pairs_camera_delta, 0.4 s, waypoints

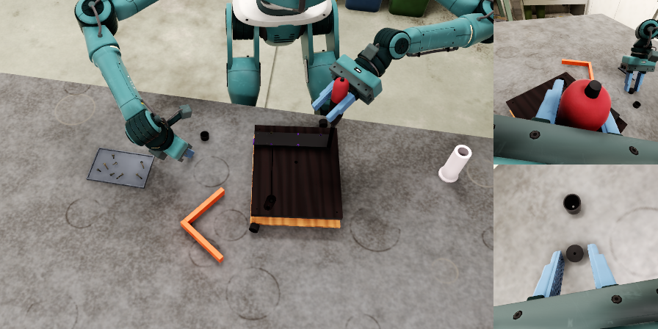R -162 -39 1275, 29 19 94, 77 53 -35, 33. L 169 -118 1088, -71 70 -4, -63 -61 47, 34. Base. Camera 1830, 0 -54 -84

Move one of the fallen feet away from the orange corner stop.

R: position x=+0 y=+0 z=+0 rotation rx=-0.1 ry=+0.0 rz=+0.0 | L: position x=+1 y=+0 z=+2 rotation rx=+1.0 ry=+0.4 rz=-0.7 grip=-24 | base forward=+0 left=+0 turn_left=+0.0
